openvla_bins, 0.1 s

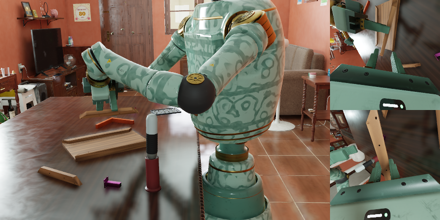R -174 0 1157, 20 86 -47, -15 50 85, 23. L -209 -27 1069, -17 51 84, 21 85 -48, 35. Base. Camera 483, -3 -97 -26

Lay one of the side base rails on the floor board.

129 130 135 135 139 128 30 128 128 128 128 128 128 82 128 128 128
